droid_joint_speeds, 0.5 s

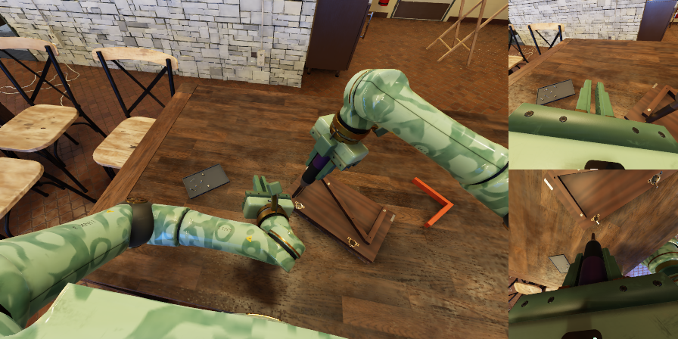R joints 68 29 -63 101 113 -116 -25, 462 -84 992, -1 23 -97, -79 -60 -13, 32. L joints 46 11 -92 101 26 -144 -43, 452 52 920, 90 33 -30, 25 -92 -30, 9. Torso joints 367. Base. Camera 130 12 1395, 60 10 -79, 16 -99 0

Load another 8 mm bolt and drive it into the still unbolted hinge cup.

[0.05, -0.15, -0.23, -0.12, -0.06, -0.26, 0.01, 0.80, -0.01, 0.47, 0.60, 0.23, 0.42, 0.77, 0.24, 0.91, -0.001, 0.000, 0.000, 0.000]
